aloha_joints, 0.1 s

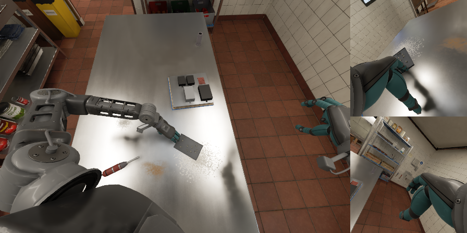R joints 96 78 -92 125 48 -37 51, 569 -244 1106, 47 17 -87, 81 30 50, 62, tips 15 8 125, 24 85 125, 6 85 126, -10 40 66. L joints 28 67 -65 128 71 -48 -34, 308 151 780, 0 4 -100, -8 100 4, 96, tips 15 12 123, 21 -105 125, 4 -110 124, -13 -107 122. Torso joints 324. Base. Head 34 68. Camera 208 30 1463, 31 21 -93, 56 -83 0
[0.485, 1.167, -1.126, 2.242, 1.231, -0.833, -0.596, 1.00, 0.015, 0.012, 0.123, 0.021, -0.105, 0.125, 0.004, -0.110, 0.124, -0.013, -0.107, 0.122, 1.678, 1.357, -1.612, 2.190, 0.834, -0.647, 0.886, 0.65, 0.015, 0.008, 0.125, 0.024, 0.085, 0.125, 0.006, 0.085, 0.126, -0.010, 0.040, 0.066, 0.324, 0.000, 0.000, 0.000, 0.594, 1.186]

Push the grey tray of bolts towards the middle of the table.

[0.481, 1.230, -1.123, 2.228, 1.275, -0.844, -0.652, 0.92, 0.015, 0.012, 0.123, 0.021, -0.106, 0.124, 0.004, -0.073, 0.124, -0.013, -0.107, 0.121, 1.677, 1.353, -1.611, 2.194, 0.826, -0.652, 0.897, 0.65, 0.015, 0.008, 0.125, 0.024, 0.085, 0.125, 0.006, 0.086, 0.126, -0.010, 0.040, 0.066, 0.324, 0.000, 0.000, 0.000, 0.594, 1.186]
